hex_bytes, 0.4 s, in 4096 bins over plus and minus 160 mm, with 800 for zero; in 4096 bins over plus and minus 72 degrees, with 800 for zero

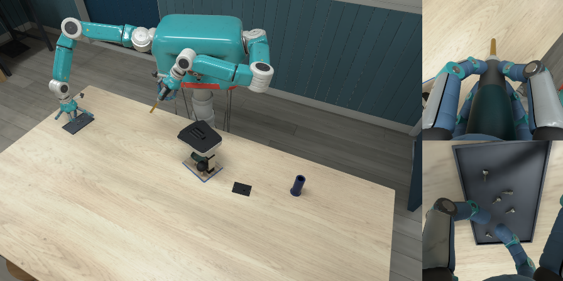R -764 1047 1131, 0 100 0, 11 0 -99, 12, tips 0 -13 111, 96 0 108, 0 12 111, -96 0 108. L -220 762 970, -55 83 5, -75 -52 42, 22, tips 0 17 123, 17 0 123, 0 -19 122, -19 0 122. Base. Camera 1079, -1 74 67, 100 1 0

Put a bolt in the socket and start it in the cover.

8077F57FF8008007FBE71800800800800800800800800800800800800800800800800800800F09800800800800800800800800800800800800800800800
